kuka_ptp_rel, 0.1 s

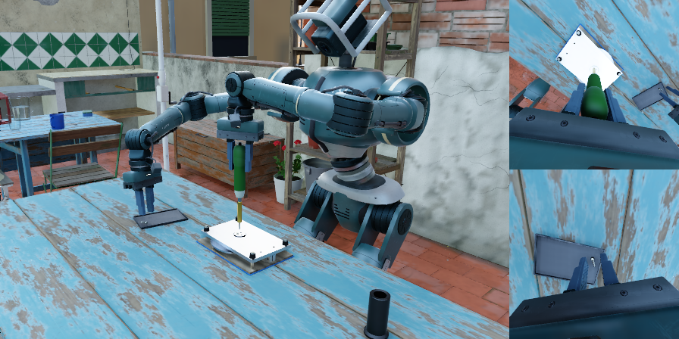R joints 78 47 -89 74 -90 75 -80, 545 -296 55, 2 13 -99, 96 28 6, 24. L joints 97 13 -84 95 -84 97 -68, 415 -13 232, 2 1 -100, 49 -87 0, 34. Torso joints 349. Base. Camera 1112 856 567, -62 -72 -30, -76 65 1

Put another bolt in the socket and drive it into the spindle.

R: PTP_REL {A1 -0.44, A2 -0.31, A3 -0.39, A4 -0.36, A5 -0.83, A6 -0.22, A7 -0.02}
L: PTP_REL {A1 -0.16, A2 0.16, A3 -0.10, A4 0.44, A5 -0.14, A6 -0.16, A7 0.26}
L: GRIP(0.0)
